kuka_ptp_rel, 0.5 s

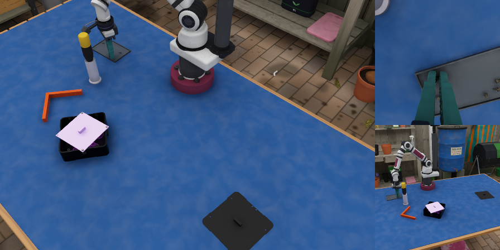R joints 69 40 115 -7 28 123, 129 -338 15, 0 -1 -100, -32 -95 1, 6. Camera 776 697 961, -47 -44 -77, -68 73 0

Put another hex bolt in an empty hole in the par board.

PTP_REL {A1 2.30, A2 0.67, A3 -2.68, A4 -0.55, A5 2.33, A6 -2.97}
GRIP(0.0)
